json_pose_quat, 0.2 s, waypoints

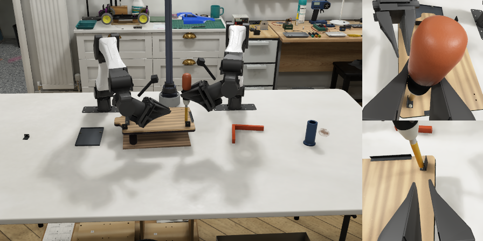R 427 -18 162, -19 82 -55, 97 22 0, 16. L 403 45 219, -13 -87 -47, -99 15 -1, 29. Camera 1876 -40 835, -90 5 -44, 5 100 0
{"right": {"position": [0.427, -0.018, 0.162], "rotation": [0.372, -0.547, -0.688, -0.298], "gripper": 0.016}, "left": {"position": [0.403, 0.045, 0.219], "rotation": [0.388, 0.559, -0.651, 0.337], "gripper": 0.029}}

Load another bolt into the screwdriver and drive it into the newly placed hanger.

{"right": {"position": [0.426, -0.017, 0.162], "rotation": [0.365, -0.546, -0.692, -0.299]}, "left": {"position": [0.403, 0.045, 0.220], "rotation": [0.385, 0.553, -0.656, 0.340], "gripper": 0.019}}
